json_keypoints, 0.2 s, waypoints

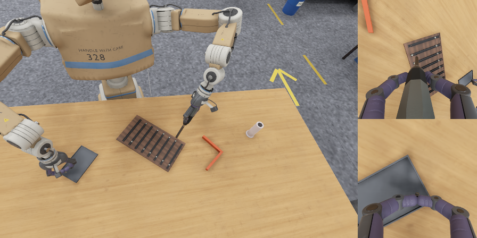R 475 -317 775, 13 -2 -99, 23 -97 5, 0, tips 0 -7 130, 0 6 131. L 461 251 936, 20 -38 -90, 40 -81 43, 23, tips 0 18 145, 0 -21 146. Base. Camera 794 -9 1637, -42 27 -86, 35 93 12
{"right": {"points": [459.0, -314.2, 894.1, 472.3, -306.9, 774.7, 476.9, -326.3, 775.6], "thumb": [0.0, -7.4, 129.8], "index": [0.0, 6.1, 130.5]}, "left": {"points": [437.6, 297.4, 1043.9, 470.0, 234.2, 944.8, 452.8, 268.7, 926.4], "thumb": [0.0, 18.3, 145.1], "index": [0.0, -20.9, 145.8]}, "base": [0.0, 0.0, 0.000]}

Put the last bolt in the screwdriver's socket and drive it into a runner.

{"right": {"points": [458.9, -314.0, 894.3, 472.2, -306.5, 774.9, 476.9, -326.3, 775.9], "thumb": [0.0, -4.2, 127.9], "index": [0.0, 0.7, 127.7]}, "left": {"points": [437.7, 297.6, 1044.5, 466.9, 240.7, 942.1, 455.9, 262.7, 930.3], "thumb": [0.0, -3.3, 135.4], "index": [0.0, 12.8, 129.6]}, "base": [0.0, -0.1, 0.000]}
